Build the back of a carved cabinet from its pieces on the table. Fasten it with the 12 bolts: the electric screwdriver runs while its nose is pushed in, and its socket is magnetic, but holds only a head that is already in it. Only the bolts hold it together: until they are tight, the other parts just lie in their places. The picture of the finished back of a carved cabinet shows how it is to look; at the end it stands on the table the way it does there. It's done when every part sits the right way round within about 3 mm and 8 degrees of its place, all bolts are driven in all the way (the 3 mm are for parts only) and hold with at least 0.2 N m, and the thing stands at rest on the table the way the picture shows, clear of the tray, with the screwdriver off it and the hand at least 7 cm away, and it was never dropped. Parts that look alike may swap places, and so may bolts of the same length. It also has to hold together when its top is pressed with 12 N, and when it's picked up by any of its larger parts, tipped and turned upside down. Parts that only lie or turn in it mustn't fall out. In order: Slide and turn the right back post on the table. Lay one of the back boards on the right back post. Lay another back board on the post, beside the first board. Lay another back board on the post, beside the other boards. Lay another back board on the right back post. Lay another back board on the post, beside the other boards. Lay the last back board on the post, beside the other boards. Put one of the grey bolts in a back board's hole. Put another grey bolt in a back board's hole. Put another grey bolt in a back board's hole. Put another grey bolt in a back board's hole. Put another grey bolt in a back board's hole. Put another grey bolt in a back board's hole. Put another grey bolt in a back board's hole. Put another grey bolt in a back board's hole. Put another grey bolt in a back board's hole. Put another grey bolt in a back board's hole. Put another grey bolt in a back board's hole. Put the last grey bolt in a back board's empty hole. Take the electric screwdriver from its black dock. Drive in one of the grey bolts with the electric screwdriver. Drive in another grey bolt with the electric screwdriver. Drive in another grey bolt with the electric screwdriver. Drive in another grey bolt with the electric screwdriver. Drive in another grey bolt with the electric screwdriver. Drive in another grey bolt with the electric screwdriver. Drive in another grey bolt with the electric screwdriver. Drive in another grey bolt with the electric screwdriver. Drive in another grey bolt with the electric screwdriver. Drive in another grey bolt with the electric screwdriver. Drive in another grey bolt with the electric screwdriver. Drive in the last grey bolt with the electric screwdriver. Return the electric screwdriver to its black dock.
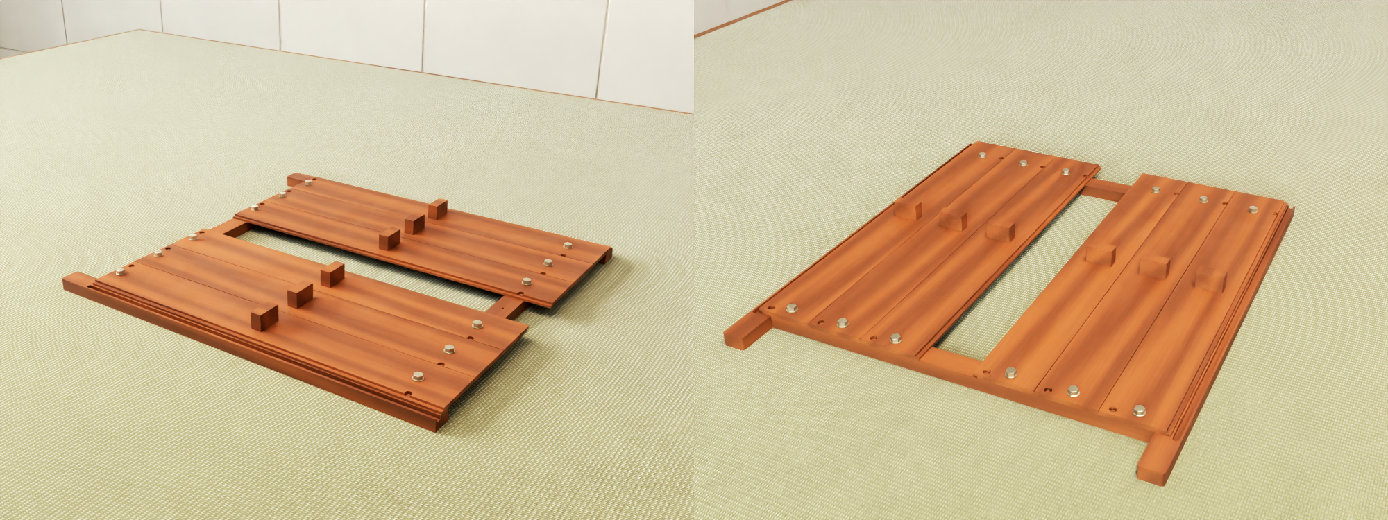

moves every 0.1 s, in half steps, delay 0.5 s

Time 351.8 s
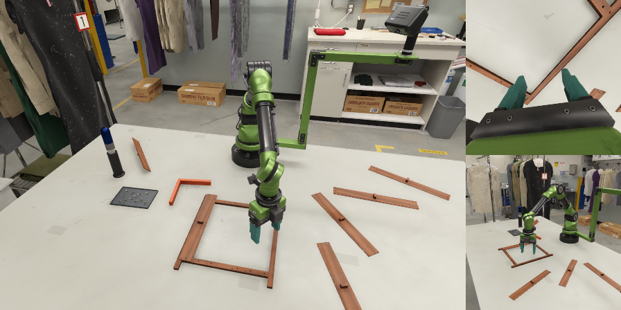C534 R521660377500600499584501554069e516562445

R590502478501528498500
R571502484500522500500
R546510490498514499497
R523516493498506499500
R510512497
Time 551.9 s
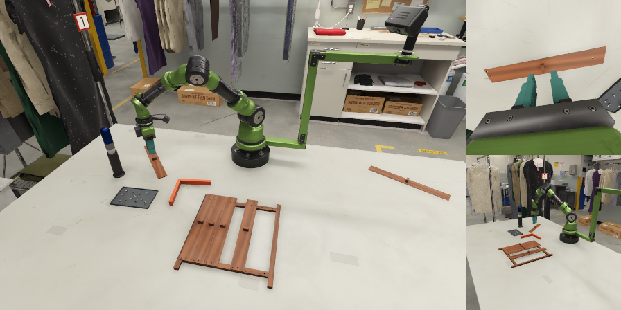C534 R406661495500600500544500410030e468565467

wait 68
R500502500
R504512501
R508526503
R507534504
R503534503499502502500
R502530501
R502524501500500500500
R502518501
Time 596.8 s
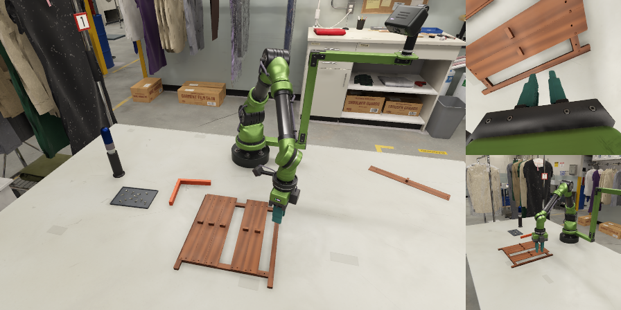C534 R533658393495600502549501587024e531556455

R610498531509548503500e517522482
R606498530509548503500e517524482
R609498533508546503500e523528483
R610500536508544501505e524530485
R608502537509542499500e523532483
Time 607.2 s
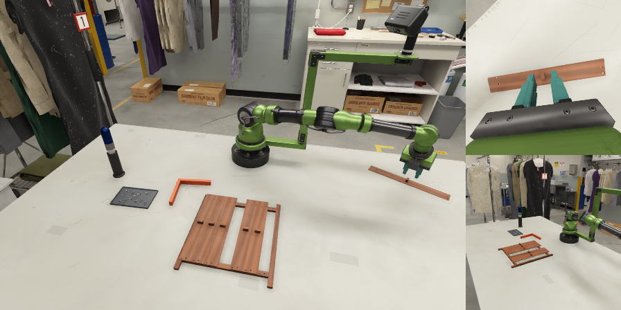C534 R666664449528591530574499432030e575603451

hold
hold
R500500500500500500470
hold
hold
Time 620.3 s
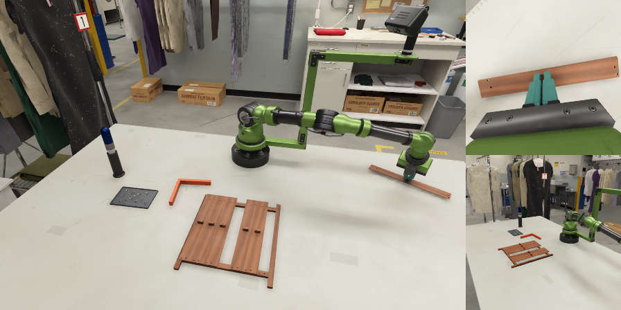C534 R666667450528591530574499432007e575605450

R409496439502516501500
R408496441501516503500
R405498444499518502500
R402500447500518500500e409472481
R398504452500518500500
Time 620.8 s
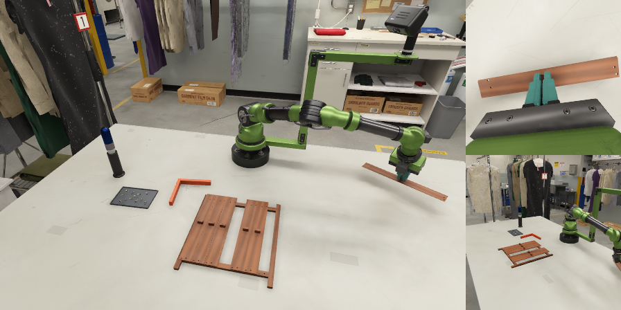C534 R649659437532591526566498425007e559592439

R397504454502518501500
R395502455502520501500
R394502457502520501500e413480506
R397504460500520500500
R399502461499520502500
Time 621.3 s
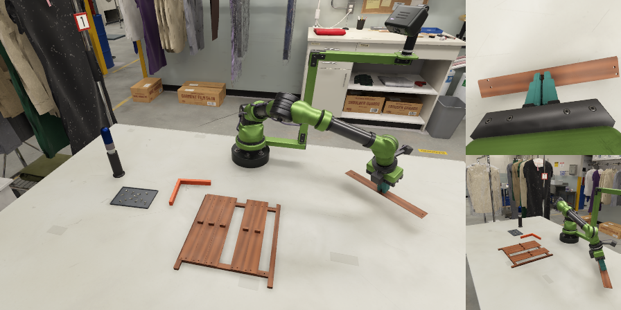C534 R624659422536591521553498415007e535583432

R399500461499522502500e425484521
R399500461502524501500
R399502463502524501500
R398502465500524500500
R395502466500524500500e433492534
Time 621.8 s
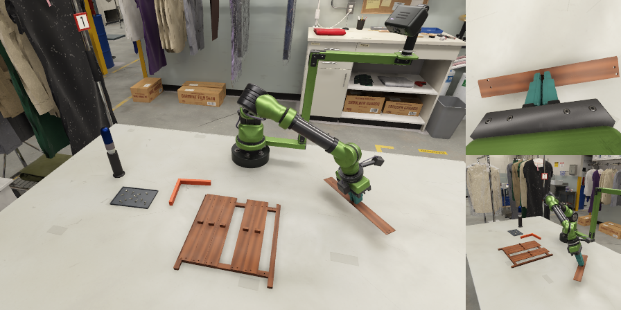C534 R596660411539591514537499407007e511577433

R393500465500524500500
R393498465500524500500
R395500466500526500500
R395502466500526500500e452502534
R397500467500526500500
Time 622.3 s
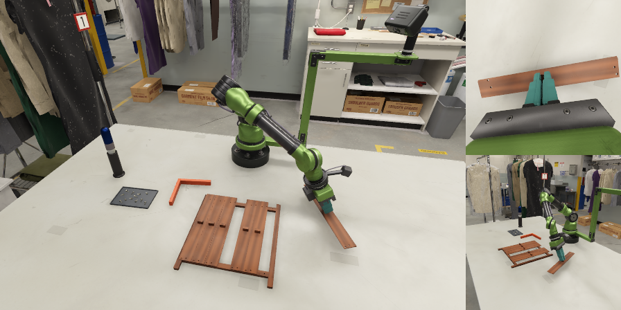C534 R569660401541591505515499401007e492573440

R403498469500524500500
R414500473500520500500
R431506478500516500500e474510514
R460516488502510501500
R483522494
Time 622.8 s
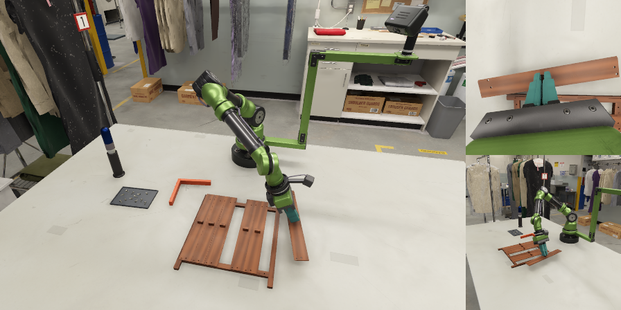C534 R540660392542591496492499400007e477572449

R496516499
R500506500
hold
hold
hold
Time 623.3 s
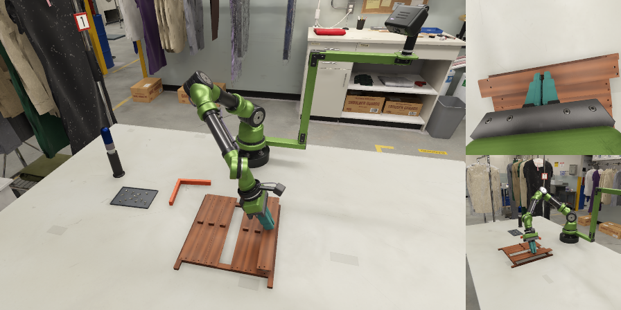C534 R523662387541591490477500403007e469574455

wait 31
R502506501
R504518501497500501500
R506524502
R504518501499500502500
R500512500
R500508500
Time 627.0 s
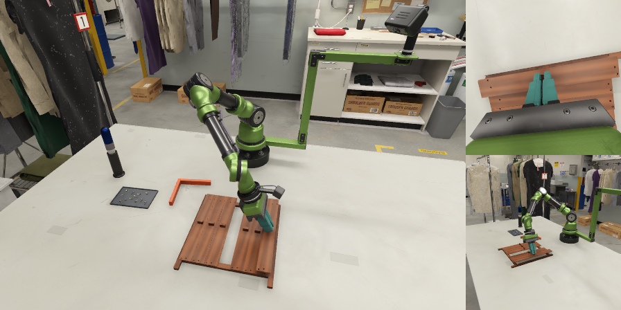C534 R523663387541591490478500403007e469574454

R500506500
hold
hold
hold
hold
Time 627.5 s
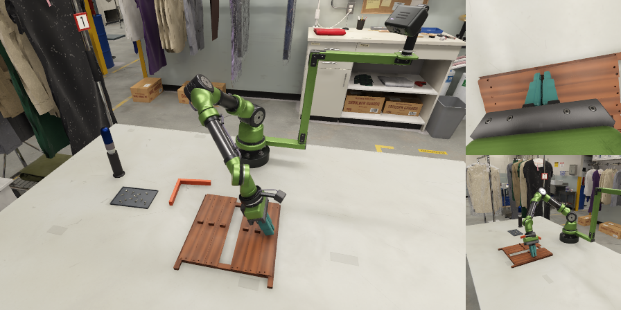C534 R523668387540591490478499403007e470575452

Re528474497
hold
hold
hold
hold
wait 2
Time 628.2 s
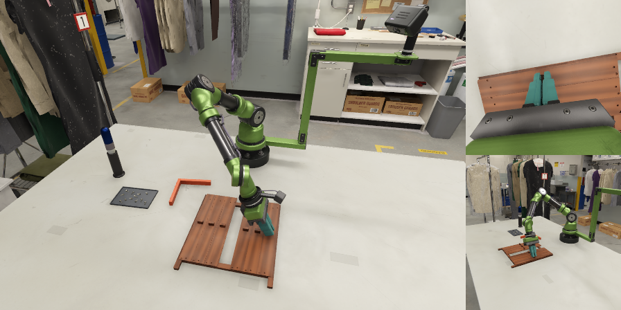C534 R523668387540591489478499403007e472574452

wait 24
R500502500500500500517
hold
hold
hold
hold
hold
hold
hold
hold
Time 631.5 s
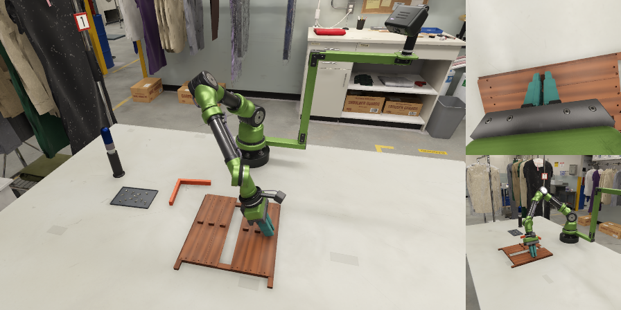C534 R523668387540591489477499403017e473573451

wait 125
R500494500
R500478500
R493458502
R471442509
R446440515
R420460523501500503500e473482554
R403484530501500503506
R395496534
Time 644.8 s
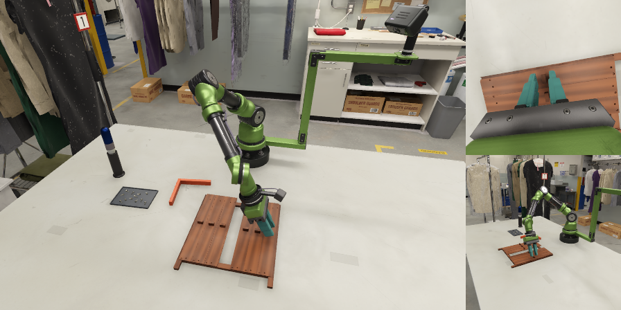C534 R523665387540591489478498403024e474572452

R393500533501500503522
R393502533
R393504533501500503521e487496531
R395502534e502488520
R397500534501500503521e511486510
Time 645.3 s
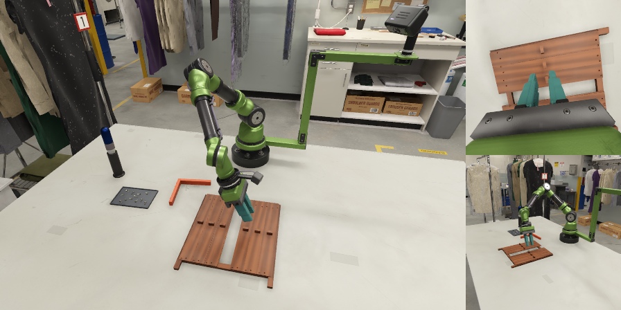C534 R505655393539592489477498403025e469566464

R397500534e511488504
R395498534501500503510e507494498
R395496534e503500492
R395498536501500503500e496508492
R397500536
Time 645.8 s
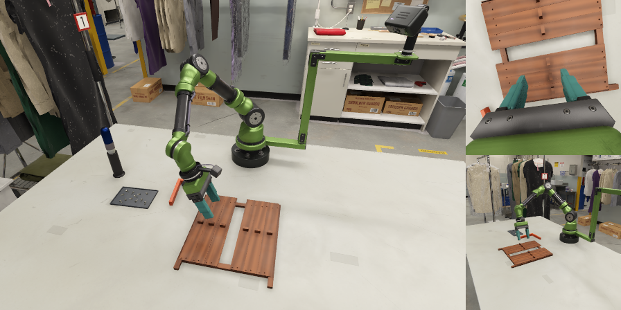C534 R476655402537592490477499403072e465565474

R398502539501500503500e479522495
R396504543
R401506542501498503500e475530492
R400504544
R403502541501500503500e471540492
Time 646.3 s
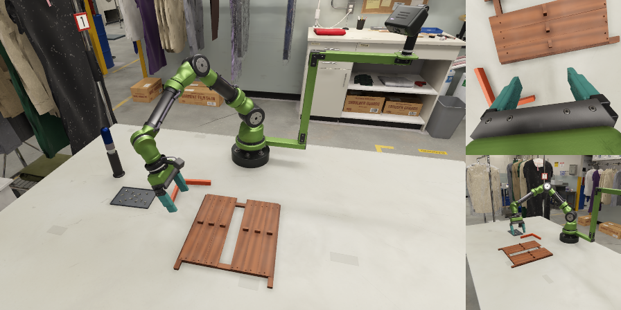C534 R448655411536593491477499403089e466564474

R403502547
R410502545499500502500
R420502542
R436502533501500503500
R454500522
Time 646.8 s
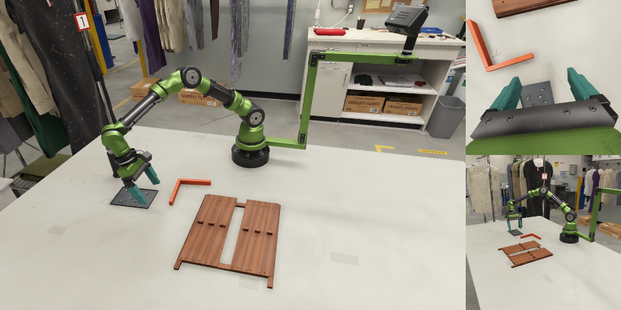C534 R422655422535593492478500403089e459572473

R471500516
R487500508
hold
hold
hold
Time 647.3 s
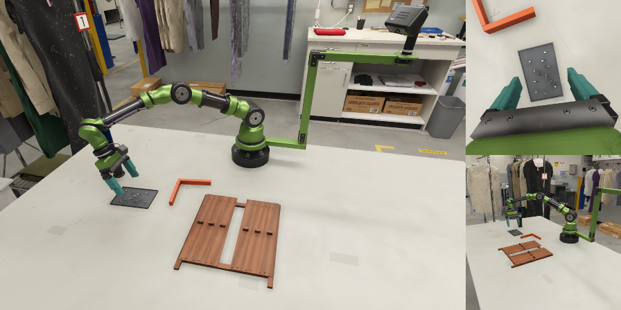C534 R401655433533594492477500403089e450586473

hold
R500500500
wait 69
R504500499501506504500
R513502498501516509500e525450502
R526504498504530512460
R537506502509544518500
R546512503511554523460
R547520504515560524500
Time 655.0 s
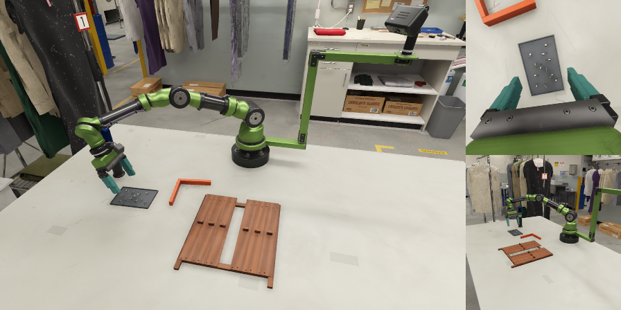C534 R398655434533594492477500403089e448589473

R545528505516558520460
R538534507516552516460
R526536505513538511468
R515534501508520507500
R506526500503508503500
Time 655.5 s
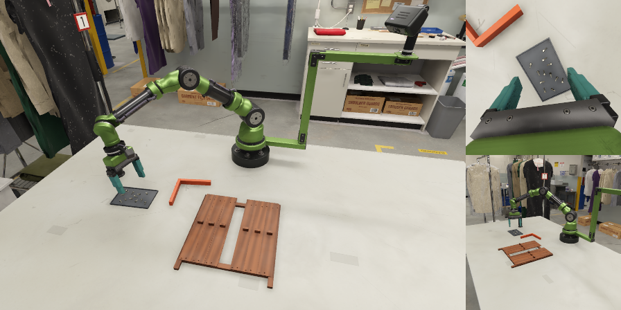C534 R406657434517598489449499414085e459571474

R502514501
hold
hold
hold
hold
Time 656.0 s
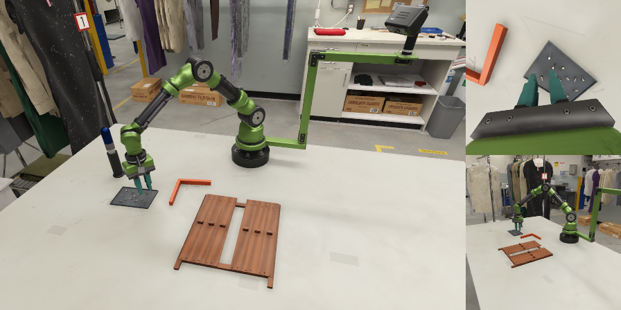C534 R414666435500600498420499440024e469564468

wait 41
R502500501500500500486
R502504501501502498500
R503508503501506498500
R503510503500508500500
R503512503498506499500
R499512502
R499512502500502500500
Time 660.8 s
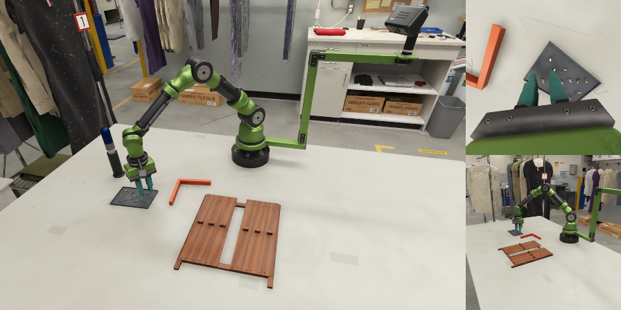C534 R415667435500600498419499441024e469564468

R500510500
R500510500
R500508500
R500506500
R500504500
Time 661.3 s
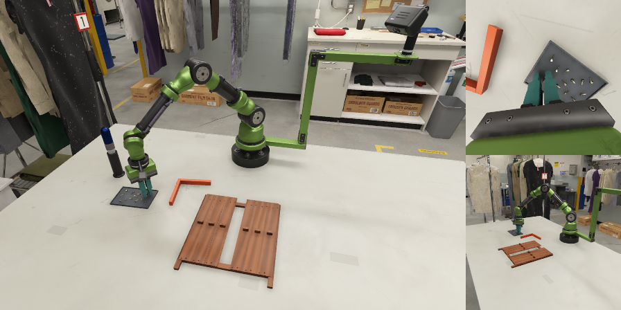C534 R415670436501600497417499445010e468565467

hold
hold
hold
Re512504477
hold
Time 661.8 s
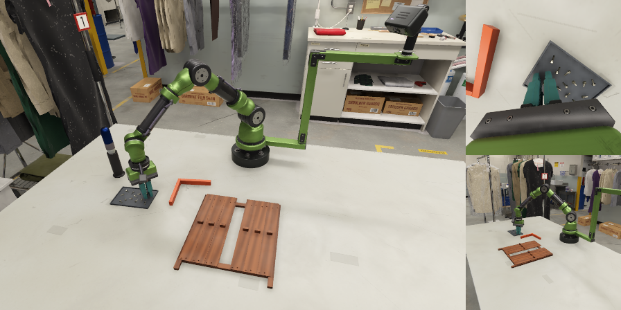C534 R415672436501600497416499445010e468566467

hold
hold
hold
R500502500500500500490
hold
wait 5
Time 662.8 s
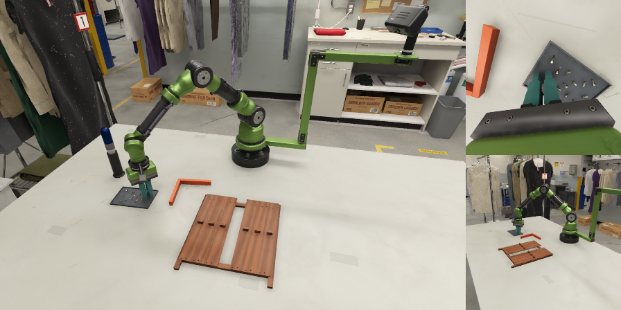C534 R415672436501600497416499445010e469566464

hold
hold
hold
hold
hold
Re506502489
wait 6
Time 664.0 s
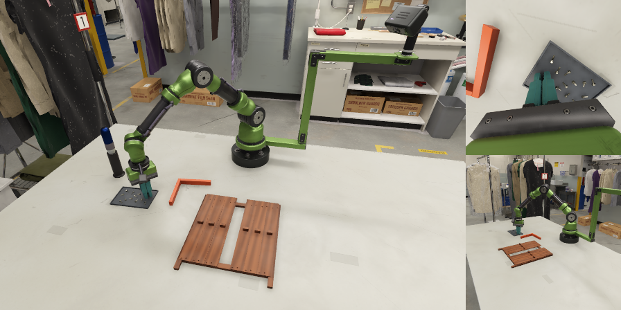C534 R415672436501600497416499446006e470567463

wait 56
R503494499
R504476499
R517458489497496497500
R538448471490492492500
R561454451485488488500
R578470438480484485500
R594488431477482481500
R598494430476482479500
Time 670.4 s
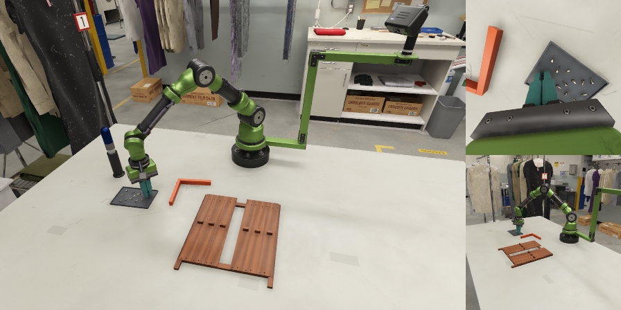C534 R416669435501600497416499445006e471566463

R598494430476480479500
R596494429476480477500
R594494429477480475500
R594492429477480473500
R596492429477478473500
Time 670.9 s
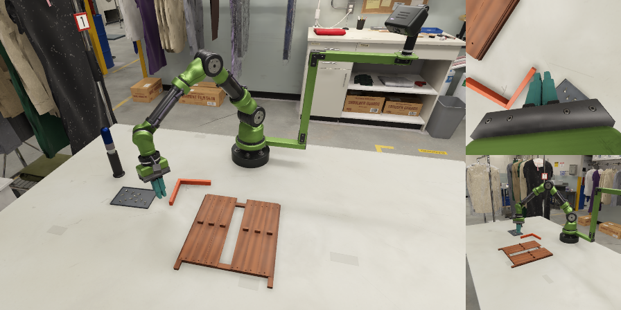C534 R435661421515597482424500435006e477559466

R596494429479480474500
R595494427481480475500e478530478
R593494426484480473500
R592496430484482473500
R593498433486484474500
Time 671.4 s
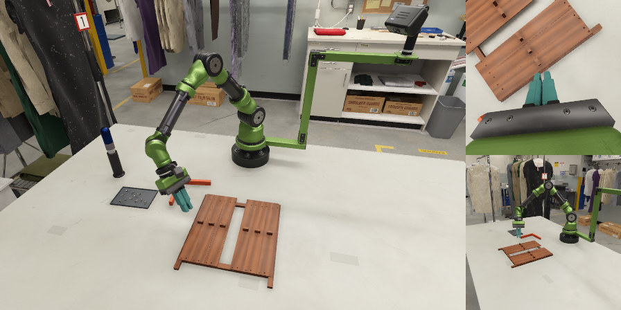C534 R461659402540586468438500422006e477559466

R592498434488484475500
R594498437487484476500
R593498439489486477500
R592498441491486478500
R586502447492486480500
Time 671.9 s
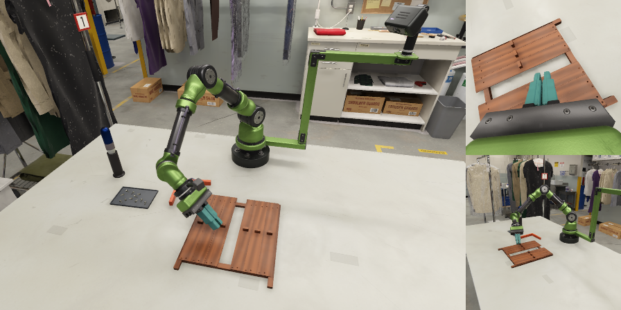C534 R486658383565567465453500412006e472568458

R572510457493490483500
R550518471496494488500
R527526484
R511524493499500497500
hold
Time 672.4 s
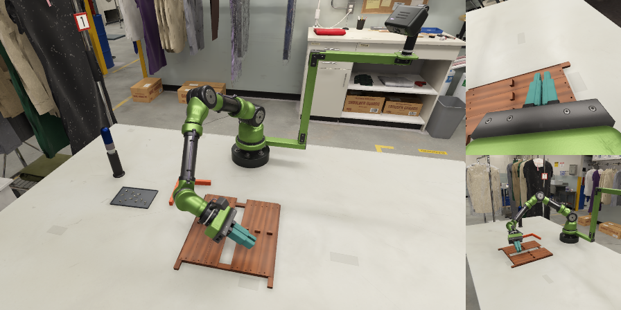C534 R511657367583548471467500406006e472581446

hold
R497500501
hold
hold
hold
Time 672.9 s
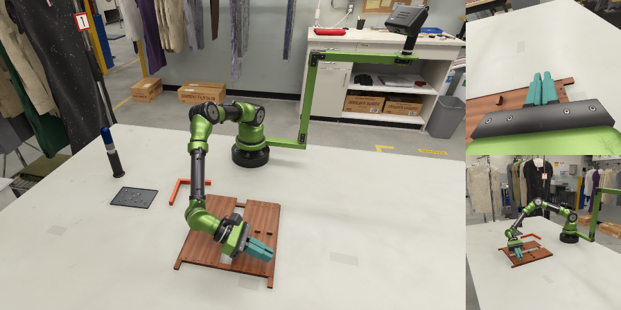C534 R521662361587541473471499404006e474591438

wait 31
R497502490
R493506478
R488508473
R488508473
R491506476
R493508483
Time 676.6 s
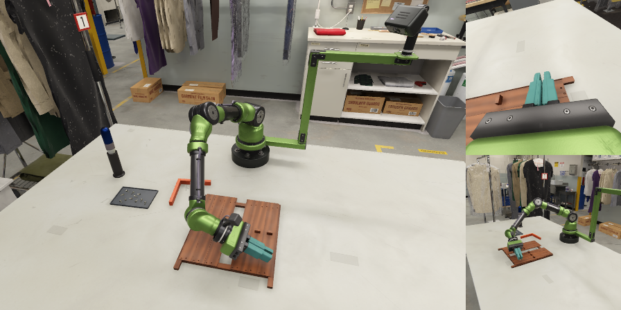C534 R520662361587541473471499404006e474591438

R495508490
R499508496
R501506498
R500504500
R500502500
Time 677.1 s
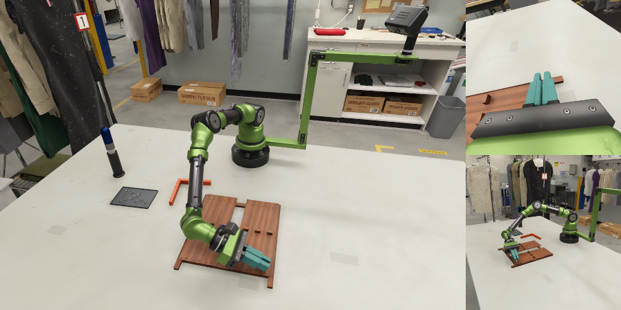C534 R518664355587541473471499404006e475597435

hold
hold
hold
hold
Re508498496
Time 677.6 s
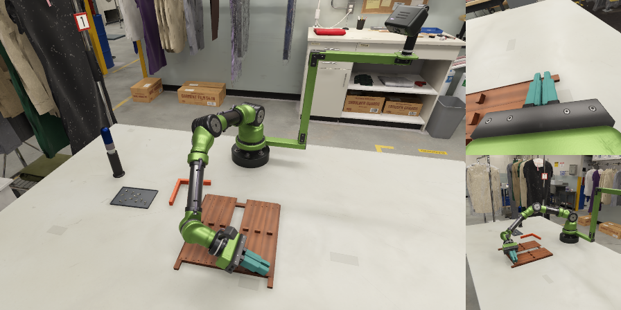C534 R517666353587541473471499404006e476600434

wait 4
R500500500
R500498500
R502498501
R504498499
R504500499
R502502501
R500502500
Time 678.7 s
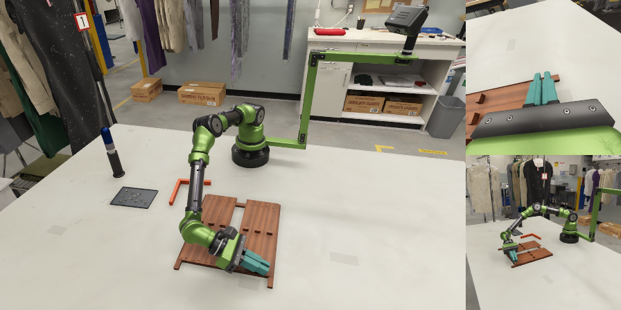C534 R517666353587541473471499404006e477599433

R501502498
hold
R503502499
hold
R500504500
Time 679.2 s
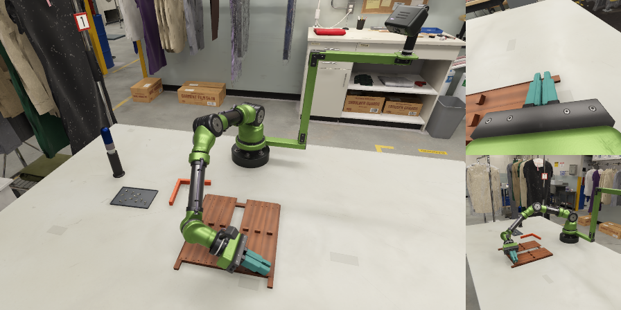C534 R518666354587541473471499404006e477599433

hold
hold
hold
hold
Re510498495
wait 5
R500502500
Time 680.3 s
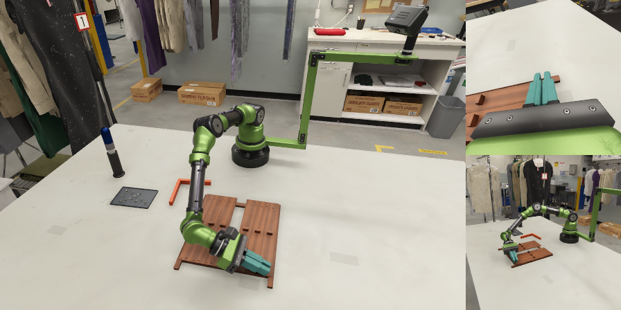C534 R518666353587541473470500404006e477599433

R502498501
R500496500
R496496501
R496500501
R497502501
R500502500
R502502501
R503502499
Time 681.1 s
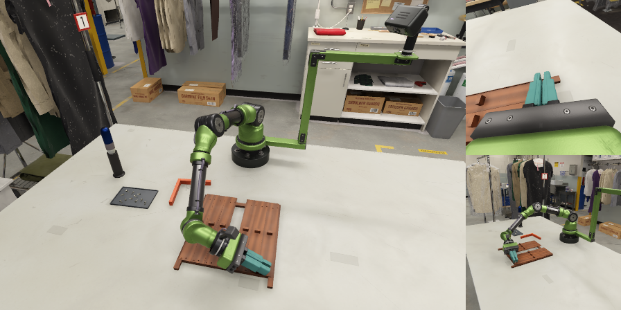C534 R518665353587541473471499404006e478598433

hold
R502504501
R500504500
hold
hold
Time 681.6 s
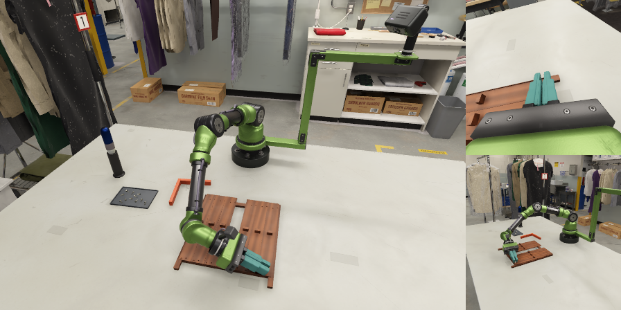C534 R518666353587541473470499404006e478599433

hold
hold
Re508498494
hold
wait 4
R500500500
